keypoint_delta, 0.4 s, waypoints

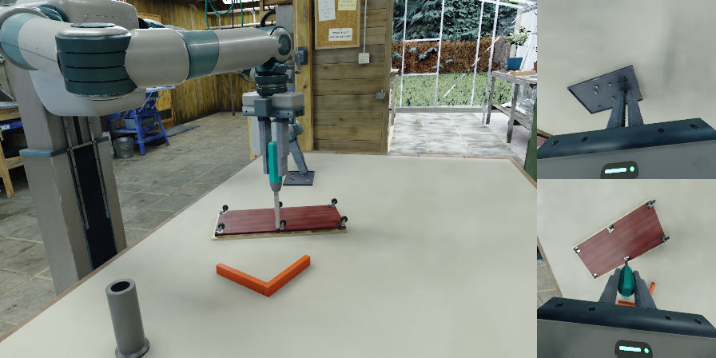R 3 235 807, 0 100 0, 81 0 -58, 28. L 103 376 1266, 32 94 -12, 34 0 94, 6. Base. Camera 1156, -2 30 95, 100 5 0

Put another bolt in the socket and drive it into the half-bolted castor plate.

R500500500523500484478500516 L500502500499500496502500504 B500500500
